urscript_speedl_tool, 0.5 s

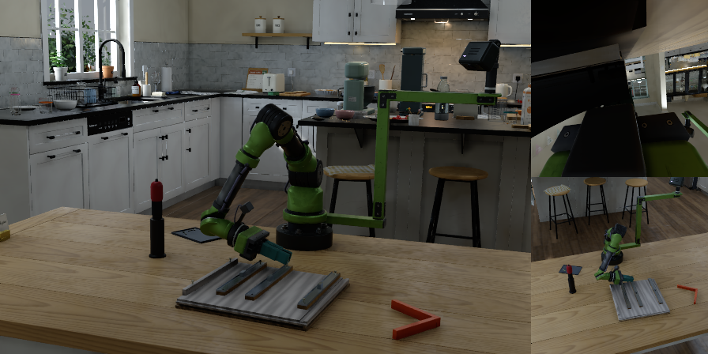R 58 510 1680, 87 29 -39, 41 -1 91, 6. Camera 1327, 0 18 98, 100 -2 0

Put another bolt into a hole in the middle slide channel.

speedl(in_tool([0.008, 0.001, 0.001, 0.00, 0.00, 0.00]), a=5)
rq_move(198)
